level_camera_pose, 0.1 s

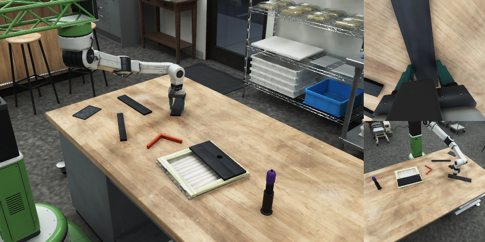R -36 1058 2042, 0 100 0, 99 0 -12, 59. Base. Camera 1077, 0 49 87, 100 1 0
R491764761500600500599500488059 B500500500

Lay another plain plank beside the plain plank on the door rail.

R491764761500600500599500488049
